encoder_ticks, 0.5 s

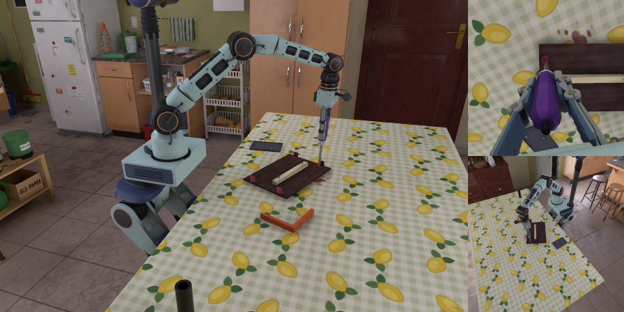R joints -32 45 -2 64 1 73 40, 552 317 164, -3 -1 -100, -17 -99 1, 28. Torso joints 279. Base. Camera 677 -1083 726, -31 85 -43, 94 33 -3
1685,2558,2030,2776,2065,2877,2502,28,279,0,0,2048

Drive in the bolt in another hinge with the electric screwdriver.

1684,2566,2029,2776,2063,2872,2503,1,278,0,0,2048
